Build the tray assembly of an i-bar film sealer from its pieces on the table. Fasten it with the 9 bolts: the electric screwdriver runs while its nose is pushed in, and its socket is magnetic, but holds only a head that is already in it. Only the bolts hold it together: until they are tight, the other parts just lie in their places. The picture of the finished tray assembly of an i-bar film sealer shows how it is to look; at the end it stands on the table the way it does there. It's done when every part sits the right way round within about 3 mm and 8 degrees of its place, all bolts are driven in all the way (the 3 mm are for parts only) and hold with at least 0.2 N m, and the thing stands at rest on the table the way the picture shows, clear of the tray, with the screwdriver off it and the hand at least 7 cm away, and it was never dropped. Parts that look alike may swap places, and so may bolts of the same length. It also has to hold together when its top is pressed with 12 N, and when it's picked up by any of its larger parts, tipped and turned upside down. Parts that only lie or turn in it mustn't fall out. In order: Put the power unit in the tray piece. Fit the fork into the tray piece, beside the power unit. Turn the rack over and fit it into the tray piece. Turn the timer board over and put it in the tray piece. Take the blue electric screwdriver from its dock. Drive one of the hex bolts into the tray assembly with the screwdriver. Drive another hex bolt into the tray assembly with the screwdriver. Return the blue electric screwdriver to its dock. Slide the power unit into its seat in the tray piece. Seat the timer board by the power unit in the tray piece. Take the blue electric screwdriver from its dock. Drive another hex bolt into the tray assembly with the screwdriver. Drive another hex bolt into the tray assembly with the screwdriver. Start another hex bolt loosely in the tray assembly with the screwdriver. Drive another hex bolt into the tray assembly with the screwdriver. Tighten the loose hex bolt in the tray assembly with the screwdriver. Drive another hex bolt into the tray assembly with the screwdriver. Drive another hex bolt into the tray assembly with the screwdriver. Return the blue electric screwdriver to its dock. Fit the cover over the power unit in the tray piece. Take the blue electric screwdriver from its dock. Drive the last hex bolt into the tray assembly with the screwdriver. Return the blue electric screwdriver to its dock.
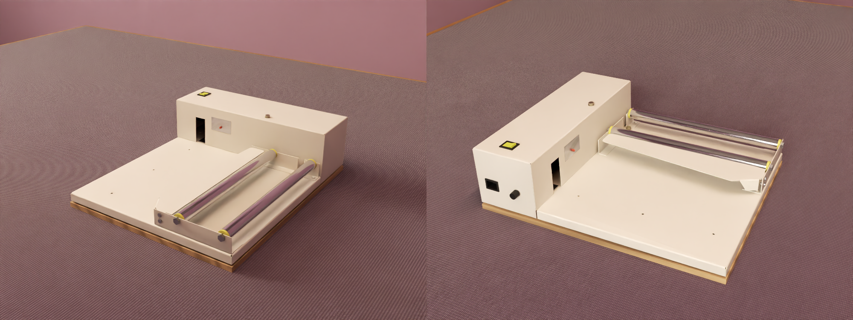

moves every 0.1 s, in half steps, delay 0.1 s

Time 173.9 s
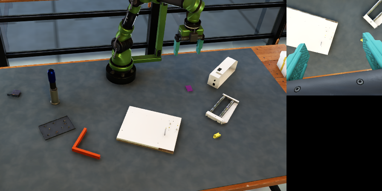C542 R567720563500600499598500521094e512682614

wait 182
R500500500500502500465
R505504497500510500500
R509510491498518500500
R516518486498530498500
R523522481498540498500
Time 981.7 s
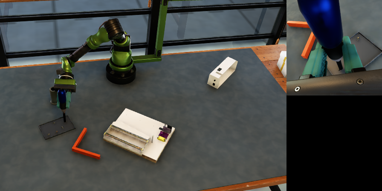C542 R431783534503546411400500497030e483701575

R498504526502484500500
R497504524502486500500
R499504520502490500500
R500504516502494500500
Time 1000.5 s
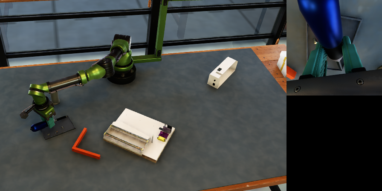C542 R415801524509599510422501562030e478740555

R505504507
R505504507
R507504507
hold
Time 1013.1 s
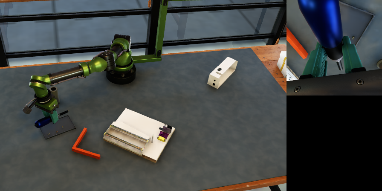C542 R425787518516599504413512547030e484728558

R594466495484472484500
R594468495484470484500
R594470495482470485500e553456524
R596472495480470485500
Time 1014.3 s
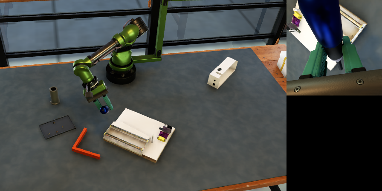C542 R488769518552583478417544466030e514698582

R597480502465470489500
R597482502463472491500
R597486500461472490500e519482539
R597490498461474492500
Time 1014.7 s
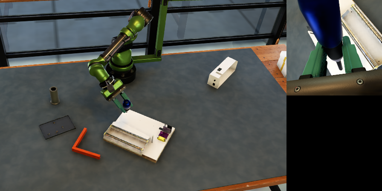C542 R510765518564570470431536437030e518692592

R597490498461476492500
R595494497461478492500
R592500495462480495500
R579508495466484495500
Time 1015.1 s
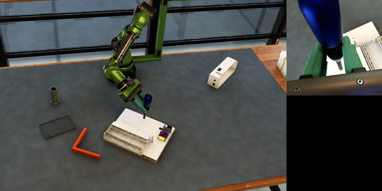C542 R532764517574556463446517418030e521691597

R565514497472488496500e525512497
R547520499478492497500
R528526500486494498500
R514526500
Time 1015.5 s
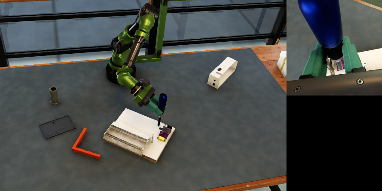C542 R545768517578547459453501412030e526694595

R504524501498500500500
R500516502
hold
hold
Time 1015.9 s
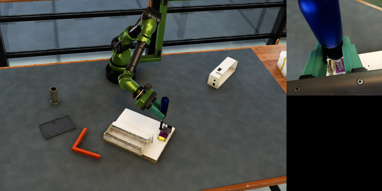C542 R546772517579546459454500411030e527695593

hold
hold
hold
hold
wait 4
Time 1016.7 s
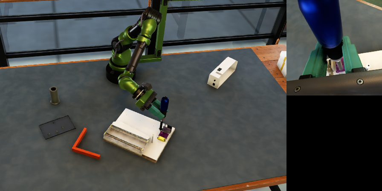C542 R546772517579546459454500411030e527695594

hold
hold
hold
hold
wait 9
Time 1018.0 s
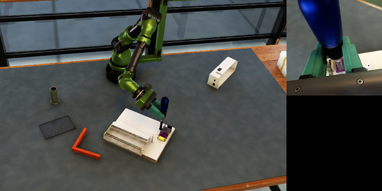C542 R546772517579546459454500411030e527695594

hold
hold
hold
hold
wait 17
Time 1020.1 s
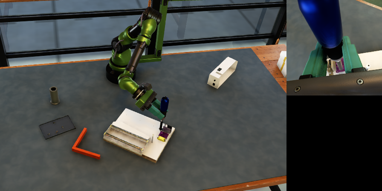C542 R546772517579546459454500411030e527695594

hold
hold
hold
hold
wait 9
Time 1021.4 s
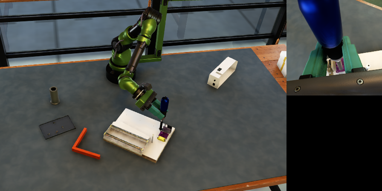C542 R546772517579546459454500411030e527695594

hold
hold
hold
hold
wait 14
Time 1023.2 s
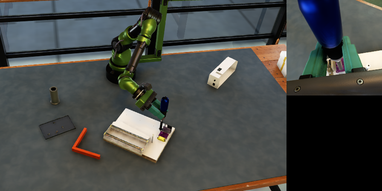C542 R546772517579546459454500411030e527695594

hold
hold
hold
hold
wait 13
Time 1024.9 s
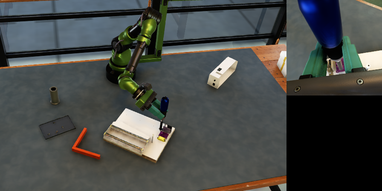C542 R546772517579546459454500411030e527695594

hold
hold
hold
hold
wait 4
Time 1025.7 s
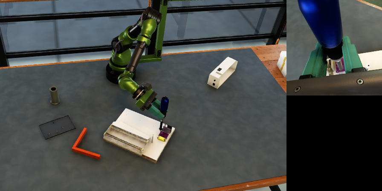C542 R546772517579546459454500411030e527695594

hold
hold
hold
hold
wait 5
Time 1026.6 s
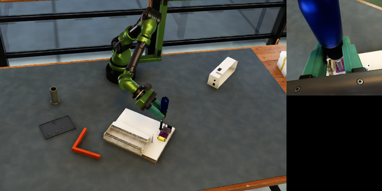C542 R546772517579546459454500411030e527695594

hold
hold
hold
hold
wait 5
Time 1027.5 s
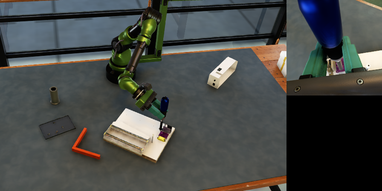C542 R546772517579546459454500411030e527695594

hold
hold
hold
hold
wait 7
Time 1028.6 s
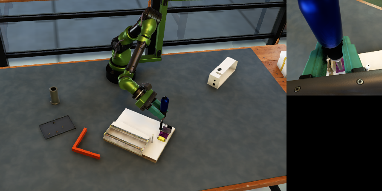C542 R546772517579546459454500411030e527695594

hold
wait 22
R500500500
R502502502
R503506507
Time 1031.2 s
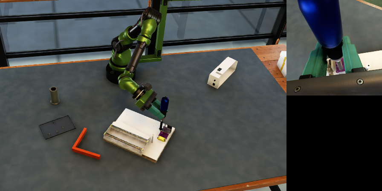C542 R546772517579546459454500411030e527695593

R507510511
R507512511
R507510509
R503508507
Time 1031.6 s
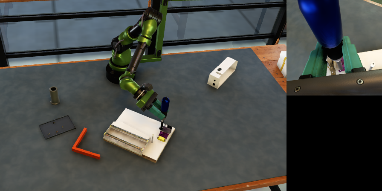C542 R547775519579546459454500411030e528696594

R502506502
R500504500
R500504500
hold
